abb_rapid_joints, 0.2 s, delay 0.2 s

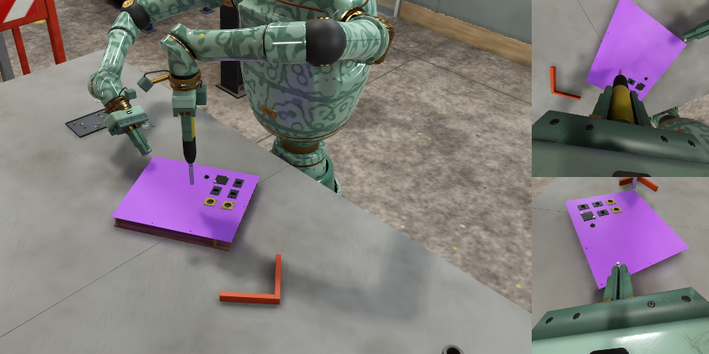R joints 66 51 -81 90 -72 56 -112, 487 -142 81, 0 79 -61, 94 21 26, 2. L joints 122 19 -112 91 140 -93 50, 502 77 260, -1 1 -100, -68 -73 0, 30. Torso joints 297. Base. Camera 1139 922 972, -57 -53 -63, -71 71 4
T_ROB_R: MoveAbsJ [66.3,50.9,-81.5,90.5,-72.1,55.7,-111.9], vmax, fine, tool0;
T_ROB_R: g_MoveTo 1.6;
T_ROB_L: MoveAbsJ [121.6,19.5,-111.5,91.0,139.8,-92.9,49.7], vmax, fine, tool0;
T_ROB_L: g_MoveTo 29.8;
Set_torso [297.2];
Set_base [0.0,0.0,0.0];

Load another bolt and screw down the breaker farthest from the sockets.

T_ROB_R: MoveAbsJ [58.4,39.2,-75.6,84.5,-59.2,49.7,-109.1], vmax, fine, tool0;
T_ROB_R: g_MoveTo 0.0;
T_ROB_L: MoveAbsJ [121.7,19.5,-111.5,91.1,139.9,-93.0,49.8], vmax, fine, tool0;
T_ROB_L: g_MoveTo 20.0;
Set_base [0.0,-0.1,0.0];
